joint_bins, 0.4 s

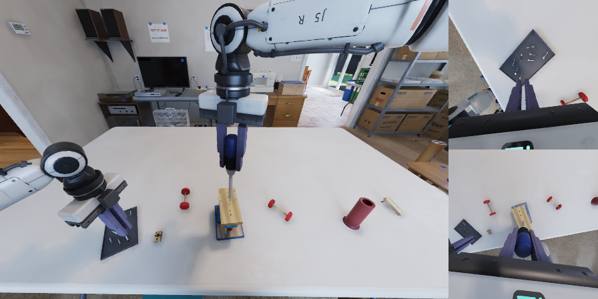R joints 131 8 -113 77 -47 87 79, 456 -17 265, 0 0 -100, -35 -94 0, 30. L joints 55 64 -51 114 83 -98 -56, 406 298 56, 0 -10 -99, 98 -19 2, 9. Torso joints 267. Base. Camera 159 0 496, 84 0 -54, 0 -100 0

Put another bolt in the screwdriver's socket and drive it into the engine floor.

128 128 128 128 128 128 128 0 129 131 122 121 114 123 73 19 128 128 128 128
